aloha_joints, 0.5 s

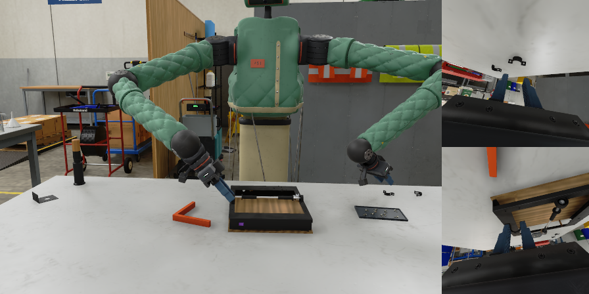R joints 71 41 -94 85 -66 50 -66, 834 -118 98, -4 64 -77, -100 -6 0, 21. L joints 75 58 -115 113 73 -108 9, 505 452 60, -44 62 -64, -81 -58 0, 31. Torso joints 776. Camera 1870 -38 475, -97 -10 -21, -10 99 0
[1.308, 1.012, -2.012, 1.966, 1.266, -1.894, 0.152, 0.28, 1.235, 0.716, -1.633, 1.480, -1.153, 0.865, -1.155, 0.19, 0.776]

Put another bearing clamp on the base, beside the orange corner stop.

[1.308, 1.013, -2.011, 1.966, 1.266, -1.893, 0.153, 0.28, 1.221, 0.709, -1.631, 1.465, -1.154, 0.861, -1.169, 0.00, 0.776]
